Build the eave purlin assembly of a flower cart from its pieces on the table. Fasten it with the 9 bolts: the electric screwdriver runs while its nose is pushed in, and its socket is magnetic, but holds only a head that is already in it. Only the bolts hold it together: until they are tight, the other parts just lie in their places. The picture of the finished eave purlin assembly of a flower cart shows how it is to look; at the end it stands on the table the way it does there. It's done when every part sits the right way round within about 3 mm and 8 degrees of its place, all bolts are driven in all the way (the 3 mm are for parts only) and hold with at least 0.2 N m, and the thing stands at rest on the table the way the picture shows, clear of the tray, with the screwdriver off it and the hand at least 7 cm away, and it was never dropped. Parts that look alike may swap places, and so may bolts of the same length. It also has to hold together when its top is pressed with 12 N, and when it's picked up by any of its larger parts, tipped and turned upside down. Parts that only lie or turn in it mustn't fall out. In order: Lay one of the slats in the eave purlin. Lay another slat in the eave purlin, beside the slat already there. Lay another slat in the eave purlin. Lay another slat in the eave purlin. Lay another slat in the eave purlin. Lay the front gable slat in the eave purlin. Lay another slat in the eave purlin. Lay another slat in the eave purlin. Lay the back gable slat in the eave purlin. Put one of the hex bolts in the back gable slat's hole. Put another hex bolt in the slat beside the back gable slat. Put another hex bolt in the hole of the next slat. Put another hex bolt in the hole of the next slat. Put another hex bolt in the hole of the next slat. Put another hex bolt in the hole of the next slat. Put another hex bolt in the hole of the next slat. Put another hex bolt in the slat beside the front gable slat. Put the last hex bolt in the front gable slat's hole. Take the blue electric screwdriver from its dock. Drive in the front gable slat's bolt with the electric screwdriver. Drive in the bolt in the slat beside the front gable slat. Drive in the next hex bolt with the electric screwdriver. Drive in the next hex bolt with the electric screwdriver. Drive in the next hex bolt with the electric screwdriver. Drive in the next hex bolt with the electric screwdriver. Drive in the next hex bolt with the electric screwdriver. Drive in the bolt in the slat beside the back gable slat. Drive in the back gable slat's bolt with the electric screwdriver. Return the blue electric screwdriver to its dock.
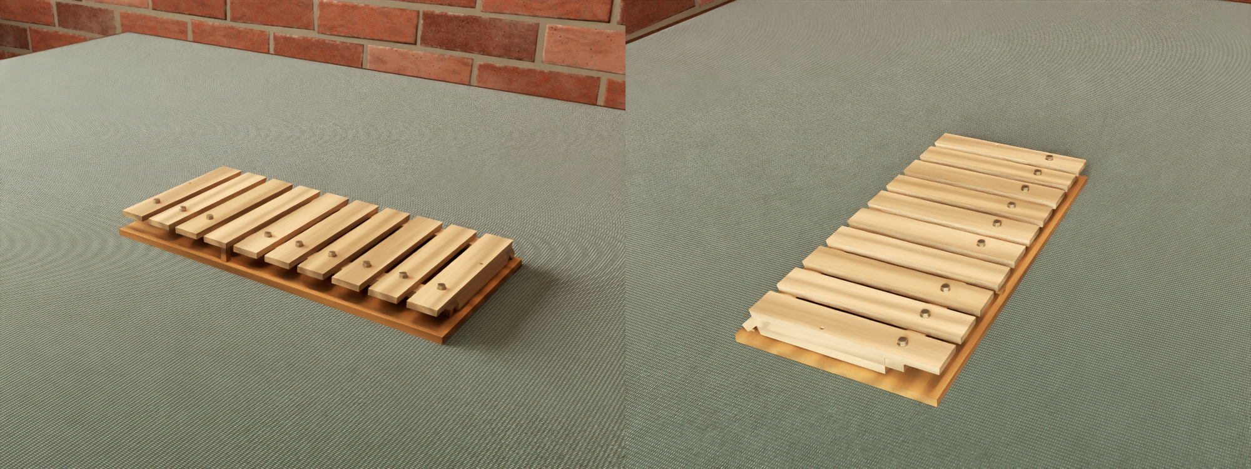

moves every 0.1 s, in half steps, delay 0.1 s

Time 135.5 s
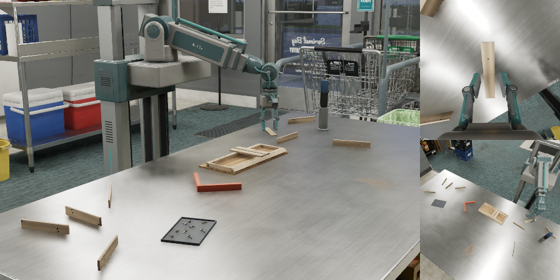C514 R557639841500600500401500484038e535573846

R503510499
R503510499
R503508499
hold
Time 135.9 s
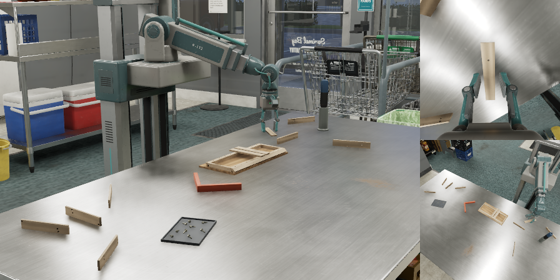C514 R558640841500600500401500484038e535574846

hold
hold
R500500500500500500481
hold
hold
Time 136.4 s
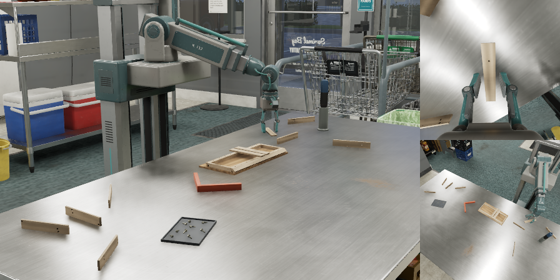C514 R558641841500600500401500484038e535575846

hold
hold
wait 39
R500498500
R499486497500502500500
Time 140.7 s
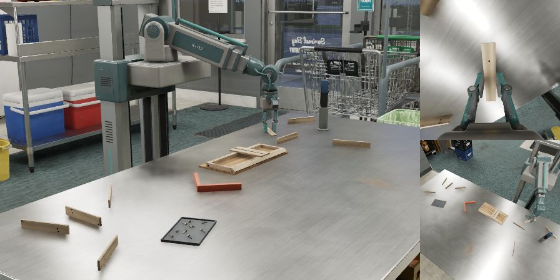C514 R558641841500600500401500484023e535575846

R496468489501508498500
R487454463503526499500
R475450432504546497500
R467456404505564498500
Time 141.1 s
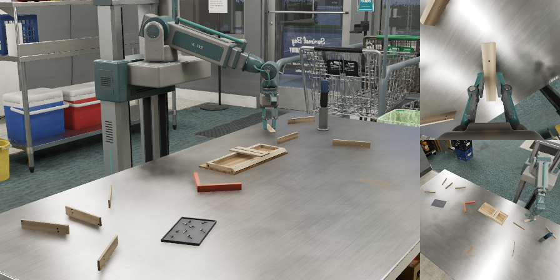C514 R557636838501600500400501491023e534572845

R462466386505576498500
R457474377504582500500
R455480374504584500500
R453486373504584500500
